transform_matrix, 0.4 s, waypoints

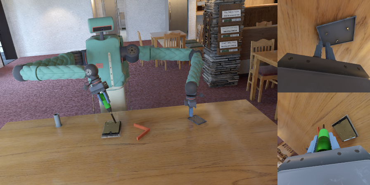R 755 50 260, 23 32 -92, -45 -80 -39, 35. L 608 621 33, 0 -1 -100, 100 -4 0, 13. Base. Camera 2022 223 828, -92 2 -38, 6 100 -8
right matrix: 0.860 -0.455 0.231 0.755 -0.508 -0.799 0.321 0.050 0.039 -0.393 -0.919 0.260; gripper: 0.035
left matrix: 0.036 0.999 0.003 0.608 0.999 -0.036 -0.005 0.621 -0.005 0.003 -1.000 0.033; gripper: 0.013
base: 0.000 0.000 0.000

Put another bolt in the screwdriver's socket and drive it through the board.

right matrix: 0.860 -0.454 0.231 0.755 -0.508 -0.799 0.322 0.049 0.039 -0.394 -0.918 0.260; gripper: 0.000
left matrix: -0.091 0.996 0.008 0.611 0.996 0.091 -0.007 0.641 -0.008 0.008 -1.000 0.024; gripper: 0.009
